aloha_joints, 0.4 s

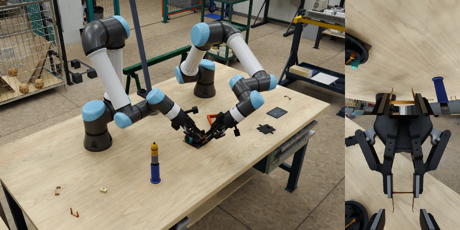R joints 5 4 141 182 63 -31, 504 -138 158, 49 50 -71, 71 -70 -1, 48. L joints 22 37 75 91 49 61, 549 -94 150, -50 -50 -71, 72 -70 -1, 35. Camera 1393 -1133 1067, -62 59 -52, 68 73 0
[0.387, 0.644, 1.313, 1.596, 0.863, 1.058, 0.41, 0.082, 0.071, 2.456, 3.175, 1.097, -0.543, 0.56]

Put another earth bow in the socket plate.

[0.390, 0.594, 1.393, 1.682, 0.896, 1.143, 0.31, 0.069, 0.031, 2.457, 3.115, 1.117, -0.590, 0.62]
